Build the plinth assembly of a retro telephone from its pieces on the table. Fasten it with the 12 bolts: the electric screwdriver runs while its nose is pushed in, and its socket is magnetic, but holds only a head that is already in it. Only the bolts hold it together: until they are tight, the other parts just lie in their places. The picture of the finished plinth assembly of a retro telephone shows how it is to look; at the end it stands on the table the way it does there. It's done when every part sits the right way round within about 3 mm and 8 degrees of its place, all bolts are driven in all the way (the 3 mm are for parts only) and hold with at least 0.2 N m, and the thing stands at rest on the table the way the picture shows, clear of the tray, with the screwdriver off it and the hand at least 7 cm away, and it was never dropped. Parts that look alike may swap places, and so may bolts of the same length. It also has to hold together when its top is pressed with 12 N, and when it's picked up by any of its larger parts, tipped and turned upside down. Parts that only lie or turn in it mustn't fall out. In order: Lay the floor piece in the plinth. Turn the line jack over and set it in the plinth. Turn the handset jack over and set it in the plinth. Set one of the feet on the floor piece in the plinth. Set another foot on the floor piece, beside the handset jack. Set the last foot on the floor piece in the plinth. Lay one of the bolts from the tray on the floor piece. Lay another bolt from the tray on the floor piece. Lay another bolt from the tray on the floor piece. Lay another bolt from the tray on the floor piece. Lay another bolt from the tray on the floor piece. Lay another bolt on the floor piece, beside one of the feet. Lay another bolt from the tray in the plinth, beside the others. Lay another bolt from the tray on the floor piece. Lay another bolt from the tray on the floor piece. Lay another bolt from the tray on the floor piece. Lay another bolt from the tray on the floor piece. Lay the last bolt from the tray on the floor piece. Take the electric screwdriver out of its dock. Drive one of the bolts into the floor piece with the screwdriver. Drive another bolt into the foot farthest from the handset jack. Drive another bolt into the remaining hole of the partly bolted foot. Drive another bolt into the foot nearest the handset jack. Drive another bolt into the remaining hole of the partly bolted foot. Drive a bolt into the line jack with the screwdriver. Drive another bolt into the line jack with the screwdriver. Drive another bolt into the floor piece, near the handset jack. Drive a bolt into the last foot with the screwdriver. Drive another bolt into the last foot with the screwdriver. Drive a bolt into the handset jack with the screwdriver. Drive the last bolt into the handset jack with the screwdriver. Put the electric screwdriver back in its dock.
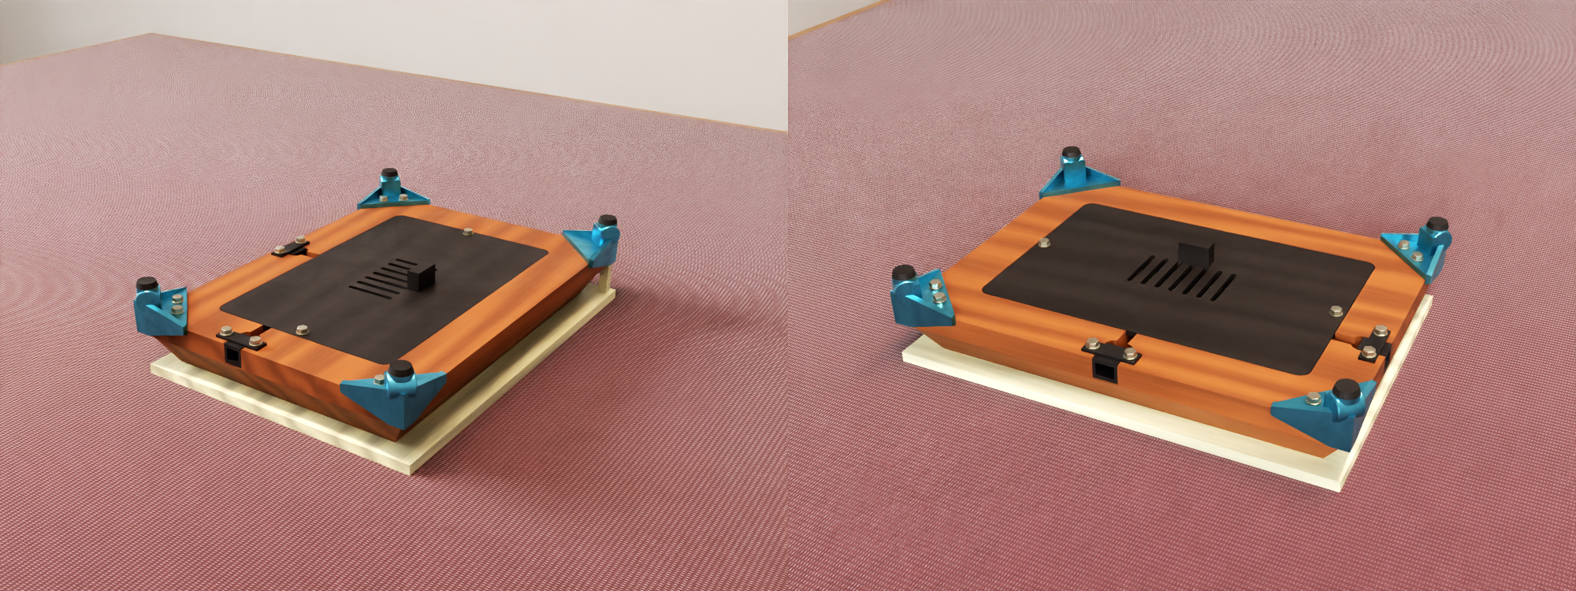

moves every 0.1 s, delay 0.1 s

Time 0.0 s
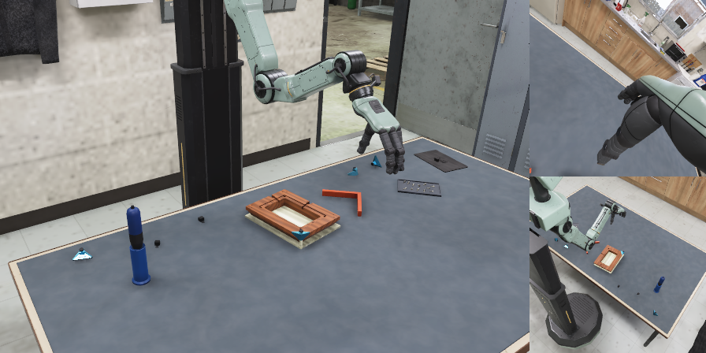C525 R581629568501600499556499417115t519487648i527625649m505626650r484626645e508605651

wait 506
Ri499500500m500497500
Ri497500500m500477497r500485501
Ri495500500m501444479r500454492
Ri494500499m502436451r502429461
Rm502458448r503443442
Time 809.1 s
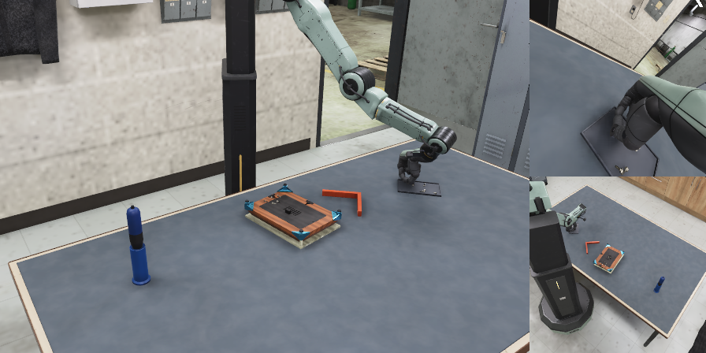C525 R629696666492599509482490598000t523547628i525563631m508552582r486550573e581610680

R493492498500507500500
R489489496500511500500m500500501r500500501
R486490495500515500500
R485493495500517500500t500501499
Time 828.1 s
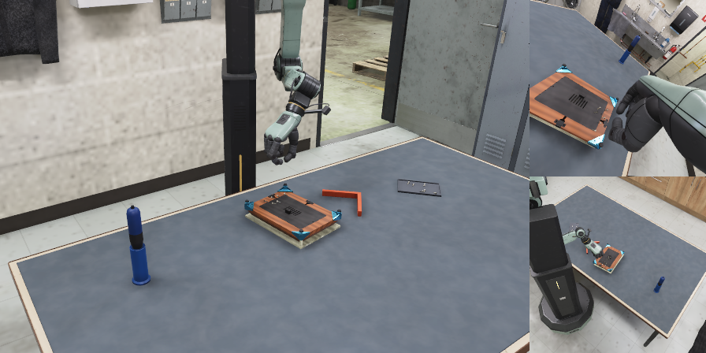C525 R518662626500600492425495434001t522542629i524571631m508552590r486548579e525612739

B524500500
B537500500
B544500500
B543500499
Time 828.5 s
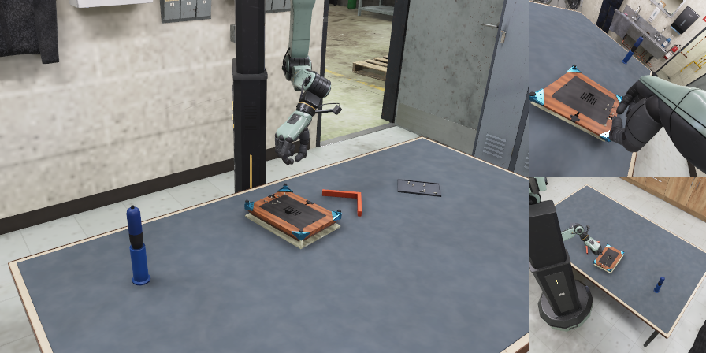C525 R530661627500600492425495434001t522542629i524571631m508552590r486548579e534612740

B536500499
B524500500
B510500500
hold
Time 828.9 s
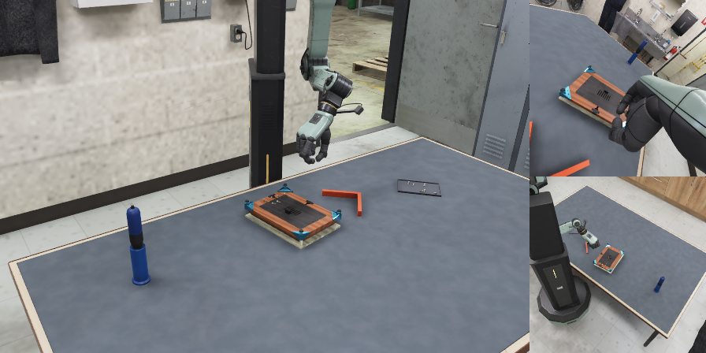C525 R544662628500600492425495434001t522542629i524571631m508552590r486548579e550612741

hold
hold
hold
hold
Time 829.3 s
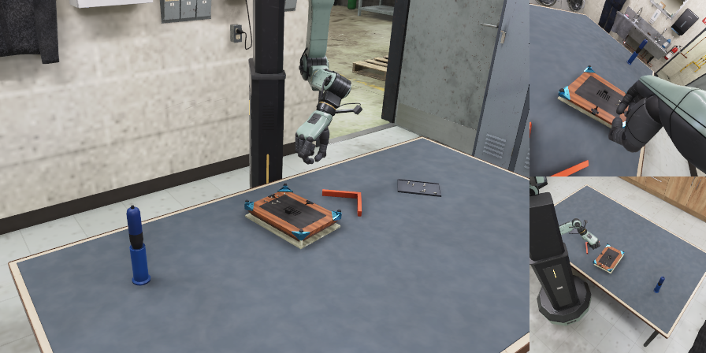C525 R543661628500600492425495435001t522542629i524571631m508552590r486548579e550612741

hold
hold
hold
hold
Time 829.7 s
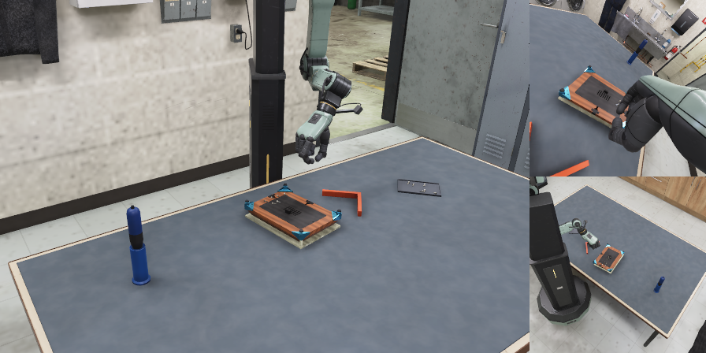C525 R543661628500600492425495435001t522542629i524571631m508552590r486548579e550612741

hold
R504500501t500499500
R514500505500502500500
R524501510500504500500
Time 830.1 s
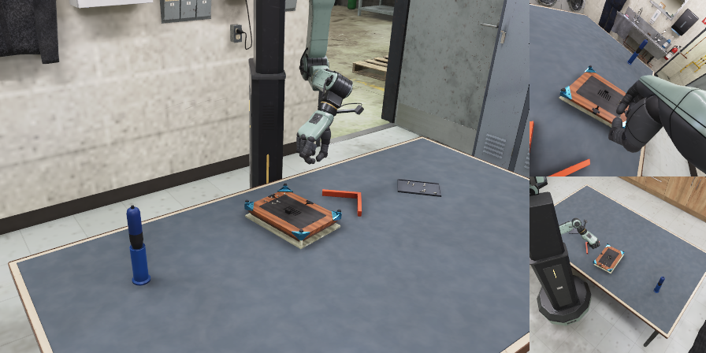C525 R545661628500600492424495435001t522541629i524571631m508552590r486548580e550612741

R533505513500506500500
R539508515500506500500
R541510516501506499500
R542512516501506499500
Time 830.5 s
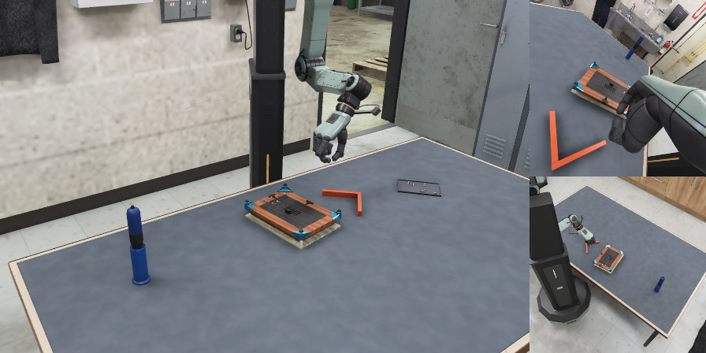C525 R560664634499600491419494442002t522541629i524571631m508552590r486548580e545612740

R543513516501507499500
R546513517501507499500
R548514518501507499500
R549516519502507499500
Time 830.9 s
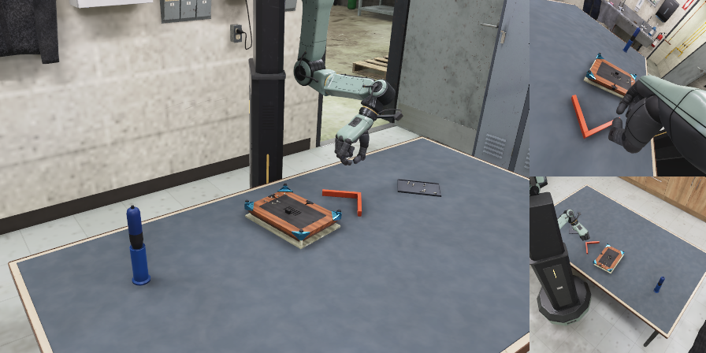C525 R579669642498600491413494451002t522541629i524571631m508552590r486548580e545613731

R549516519502507499500
R548515518502507499500
R547515517501507499500
R547515518501508499500
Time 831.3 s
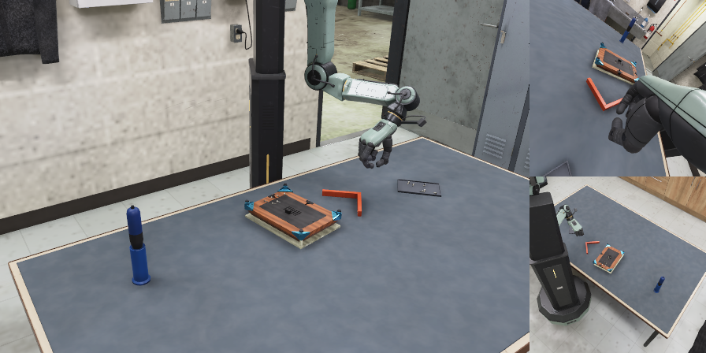C525 R600676650497600492408494460002t522541629i524571631m508552590r486548580e554614721

R547516518502508499500
R547517517502507499500
R545517517502507499500
R544518517501507499500
